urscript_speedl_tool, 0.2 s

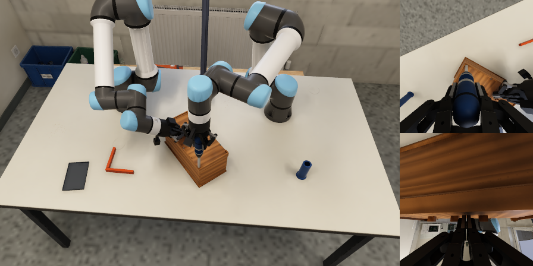R -66 1026 822, 74 61 27, -35 1 94, 2. L 1 879 655, 0 100 -2, -89 0 45, 34. Camera 1197, 0 78 63, 100 0 0

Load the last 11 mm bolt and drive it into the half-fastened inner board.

speedl(in_tool([0.000, 0.000, 0.000, 0.00, 0.00, 0.00]), a=5) # right
rq_move(255) # right
speedl(in_tool([0.002, 0.000, -0.090, 0.00, 0.00, 0.00]), a=5) # left
rq_move(183) # left
